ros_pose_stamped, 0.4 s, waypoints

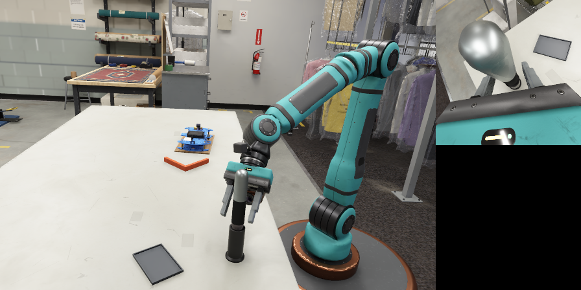R 525 356 127, 37 63 -69, 86 -51 0, 56. Base. Camera 688 991 534, -16 -93 -34, -99 15 5
pose: {position: {x: 0.5253, y: 0.3560, z: 0.1274}, orientation: {x: -0.797, y: -0.455, z: -0.344, w: 0.197}}
gripper: {position: 0.0561}
base: {forward: 0.0000, left: 0.0000, turn_left: 0.000}

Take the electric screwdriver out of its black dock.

pose: {position: {x: 0.5282, y: 0.3609, z: 0.1276}, orientation: {x: -0.797, y: -0.455, z: -0.344, w: 0.197}}
